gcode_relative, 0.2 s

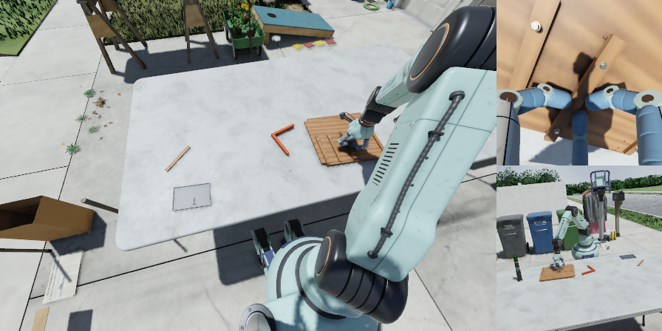R 358 -362 26, -1 -10 -100, -9 -99 10, 17, tips 0 -18 132, 13 9 131, -13 9 132. Base. Head -14 62. Camera 41 195 650, 46 -11 -88, -24 -97 0

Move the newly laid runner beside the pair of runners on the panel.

G91 G1 X-0.3 Y3.3 Z-0.8 A0.2 B0.2 C0.2 S14.1
